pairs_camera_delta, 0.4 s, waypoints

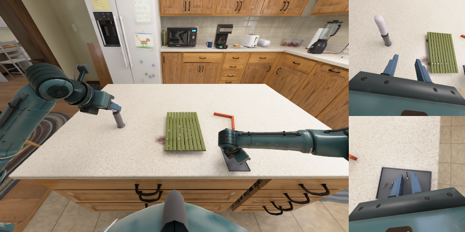R 313 190 554, 59 50 64, 30 60 -74, 19. L -246 -33 457, 11 20 97, 98 11 -13, 45. Base. Head 0 39. Camera 523, 0 -78 -63

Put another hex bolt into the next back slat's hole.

R: position x=+0 y=+8 z=+8 rotation rx=+0.0 ry=-0.1 rz=+0.0 grip=-5 | L: position x=+0 y=+0 z=+0 | base forward=+0 left=+0 turn_left=+0.0 | head pan=-0.1 tilt=+0.0
